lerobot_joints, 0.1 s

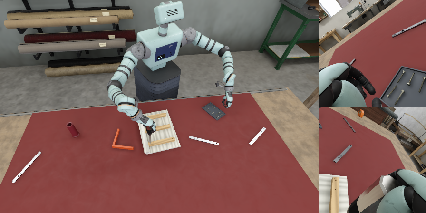R joints 56 64 -7 68 118 -106 10, 596 -426 203, -10 13 -99, 87 50 -2, 27, tips 13 20 104, 18 60 105, 3 59 105. L joints 65 56 -57 88 76 -49 47, 634 172 55, 2 -22 -98, -95 30 -9, 3, tips 15 -28 91, 15 -50 92, 6 -37 62. Torso joints 180. Base. Camera 1072 -676 981, -55 37 -75, 54 84 1
{"right_j1.pos": 55.7, "right_j2.pos": 64.4, "right_j3.pos": -6.7, "right_j4.pos": 67.7, "right_j5.pos": 117.6, "right_j6.pos": -105.5, "right_j7.pos": 9.6, "right_grip.pos": 33, "right_thumb_x.pos": 13.2, "right_thumb_y.pos": 19.8, "right_thumb_z.pos": 104.2, "right_index_x.pos": 17.9, "right_index_y.pos": 59.5, "right_index_z.pos": 105.1, "right_middle_x.pos": 3.3, "right_middle_y.pos": 58.6, "right_middle_z.pos": 104.8, "left_j1.pos": 65.1, "left_j2.pos": 55.9, "left_j3.pos": -57.0, "left_j4.pos": 87.8, "left_j5.pos": 75.5, "left_j6.pos": -49.3, "left_j7.pos": 47.3, "left_grip.pos": 3, "left_thumb_x.pos": 14.7, "left_thumb_y.pos": -28.2, "left_thumb_z.pos": 90.6, "left_index_x.pos": 15.0, "left_index_y.pos": -50.5, "left_index_z.pos": 91.8, "left_middle_x.pos": 5.5, "left_middle_y.pos": -36.8, "left_middle_z.pos": 62.1, "t1.pos": 180.5, "forward.pos": 0.0, "left.pos": 0.0, "turn_left.pos": 0.0}

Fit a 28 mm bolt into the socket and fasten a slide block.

{"right_j1.pos": 55.4, "right_j2.pos": 64.3, "right_j3.pos": -6.6, "right_j4.pos": 67.9, "right_j5.pos": 117.5, "right_j6.pos": -105.4, "right_j7.pos": 9.6, "right_grip.pos": 15, "right_thumb_x.pos": 16.0, "right_thumb_y.pos": 38.6, "right_thumb_z.pos": 98.4, "right_index_x.pos": 16.5, "right_index_y.pos": 41.8, "right_index_z.pos": 99.1, "right_middle_x.pos": 3.9, "right_middle_y.pos": 55.5, "right_middle_z.pos": 103.8, "left_j1.pos": 65.0, "left_j2.pos": 56.0, "left_j3.pos": -57.0, "left_j4.pos": 87.8, "left_j5.pos": 75.5, "left_j6.pos": -49.3, "left_j7.pos": 47.3, "left_grip.pos": 4, "left_thumb_x.pos": 14.7, "left_thumb_y.pos": -27.7, "left_thumb_z.pos": 90.4, "left_index_x.pos": 15.2, "left_index_y.pos": -50.5, "left_index_z.pos": 91.2, "left_middle_x.pos": 5.5, "left_middle_y.pos": -36.9, "left_middle_z.pos": 61.8, "t1.pos": 180.6, "forward.pos": 0.0, "left.pos": 0.0, "turn_left.pos": 0.0}
